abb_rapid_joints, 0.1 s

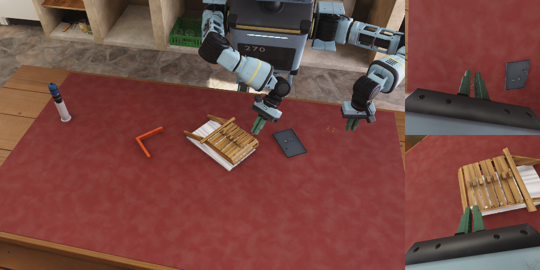R joints 131 -6 -118 95 -108 89 -42, 506 7 115, 53 -36 -77, -57 -82 0, 6. L joints 129 72 -103 113 -88 86 -131, 451 381 152, -1 -1 -100, 15 -99 1, 10. Torso joints 390. Base. Camera 1567 51 1241, -65 -17 -74, -21 98 -3
T_ROB_R: MoveAbsJ [131.3,-6.3,-117.8,95.1,-107.7,88.5,-42.2], vmax, fine, tool0;
T_ROB_R: g_MoveTo 5.8;
T_ROB_L: MoveAbsJ [129.4,71.7,-103.2,112.8,-88.0,86.1,-130.7], vmax, fine, tool0;
T_ROB_L: g_MoveTo 9.9;
Set_torso [389.5];
Set_base [0.0,0.0,0.0];

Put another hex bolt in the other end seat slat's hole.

T_ROB_R: MoveAbsJ [131.1,-6.6,-117.9,94.7,-107.7,88.8,-41.2], vmax, fine, tool0;
T_ROB_R: g_MoveTo 0.0;
Set_base [0.0,-0.2,0.0];
